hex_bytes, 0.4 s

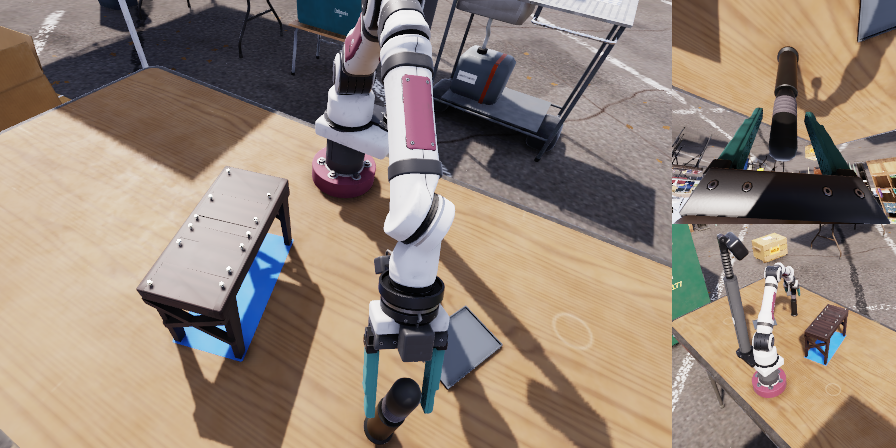R 109 459 105, 4 86 -50, 100 0 8, 62. Camera 619, 5 76 65, 100 -7 0

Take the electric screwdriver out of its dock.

8068078978008008003A8
